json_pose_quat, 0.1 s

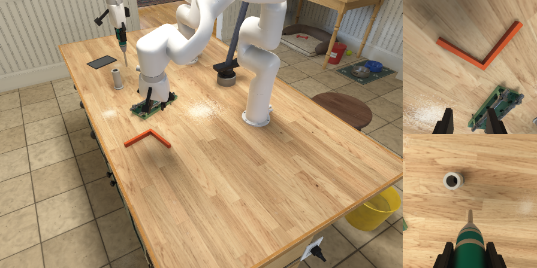R 443 -278 246, 0 0 -100, 10 -99 0, 37. L 485 248 181, -11 -29 -95, 75 -65 11, 38. Camera 769 1074 771, -38 -65 -66, -87 50 0
{"right": {"position": [0.443, -0.278, 0.246], "rotation": [0.000, -0.999, -0.051, 0.000], "gripper": 0.037}, "left": {"position": [0.485, 0.248, 0.181], "rotation": [0.112, 0.902, 0.401, -0.112], "gripper": 0.038}}

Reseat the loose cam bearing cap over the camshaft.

{"right": {"position": [0.439, -0.296, 0.247], "rotation": [-0.003, -0.999, -0.042, 0.003], "gripper": 0.000}, "left": {"position": [0.497, 0.204, 0.164], "rotation": [0.133, 0.923, 0.333, -0.136], "gripper": 0.036}}
